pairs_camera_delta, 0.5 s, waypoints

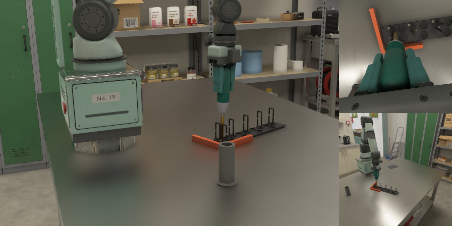R 159 -75 1330, -1 97 23, 76 -15 63, 36. Camera 449, -3 -96 -26

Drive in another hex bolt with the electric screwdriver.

position x=+0 y=+5 z=+2 rotation rx=+0.1 ry=+0.0 rz=-0.1 grip=-10
